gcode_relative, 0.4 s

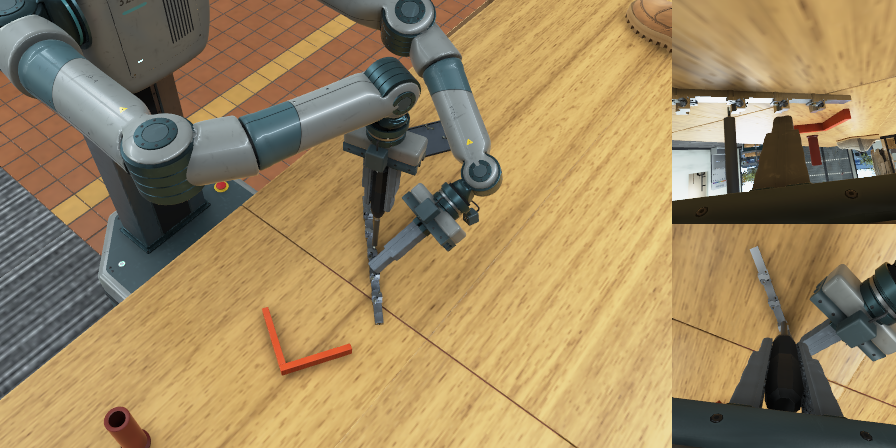R 659 26 172, -1 1 -100, 97 25 -1, 28. L 698 -15 43, -29 -80 -53, 94 -34 0, 0. Base. Camera 1058 -569 1020, -39 47 -79, 76 65 0

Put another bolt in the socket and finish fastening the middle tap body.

T1 G91 G1 X1.9 Y0.0 Z-2.7 A0.0 B0.0 C0.0 S19.5
T2 G91 G1 X0.0 Y0.0 Z0.0 A0.0 B0.0 C0.0 S0.1
